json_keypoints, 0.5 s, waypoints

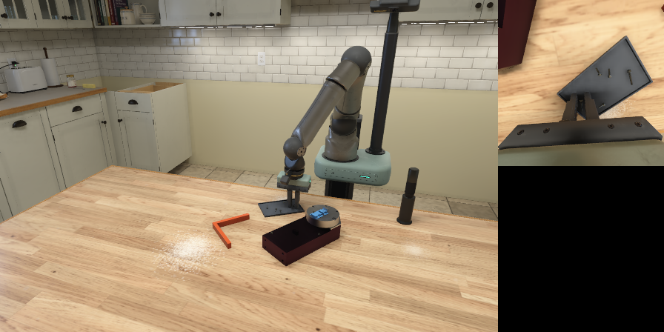R 475 -120 16, -7 0 -100, -4 -100 0, 13. Base. Camera 1518 95 608, -87 -32 -38, -34 94 -2
{"arm": {"points": [482.8, -120.3, 135.4, 475.7, -103.7, 15.6, 474.2, -136.7, 15.7]}, "base": [0.0, 0.0, 0.000]}

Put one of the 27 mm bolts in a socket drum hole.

{"arm": {"points": [482.8, -120.2, 136.4, 475.4, -110.1, 16.7, 474.5, -130.1, 16.7]}, "base": [0.0, -0.1, 0.000]}
